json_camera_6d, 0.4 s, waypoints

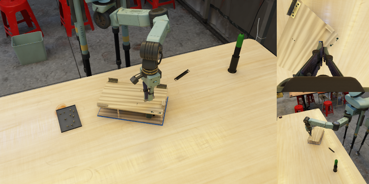R 49 21 1181, 2 73 69, 45 61 -66, 0. Base. Camera 1713, -3 -73 -68
{"arm": {"position": [0.049, 0.021, 1.181], "rotation": [0.895, -0.319, 0.313, 0.447, 0.609, -0.656], "gripper": 0.000}, "base": [0.000, 0.000, 0.000]}

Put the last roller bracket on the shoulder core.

{"arm": {"position": [0.081, 0.050, 1.153], "rotation": [0.991, 0.071, -0.117, -0.134, 0.681, -0.720], "gripper": 0.000}, "base": [0.000, 0.000, 0.000]}
